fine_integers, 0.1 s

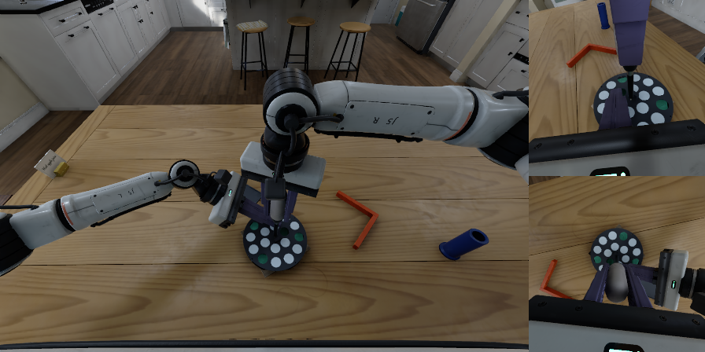R 370 -29 159, 0 0 -100, 34 94 0, 33. L 399 -29 56, -15 -81 -57, -98 18 0, 0. Base. Head 0 50. Camera 147 0 547, 64 0 -77, 0 -100 0
36965,-2900,15945,-5372,-30952,-32,3330,39858,-2934,5557,14677,-17578,7629,0,0,0,0,-5,8733

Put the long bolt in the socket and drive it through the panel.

36963,-2901,15745,-5374,-30962,-37,0,39854,-2933,5558,14667,-17574,7642,440,7,-2,-2,-13,8732
